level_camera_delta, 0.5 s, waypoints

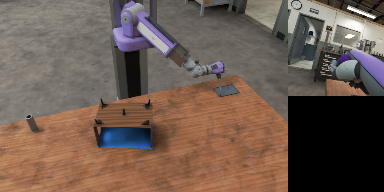R 519 939 1412, 58 63 52, 76 -64 -8, 0, tips 36 65 102, 19 31 74, 5 29 74, -8 26 69, -20 27 68. Base. Camera 1031, -2 64 77, 100 3 0

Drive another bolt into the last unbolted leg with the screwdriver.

R500480505499500501500t498503498i501500494m501500498r500503484l502500486 B500500500
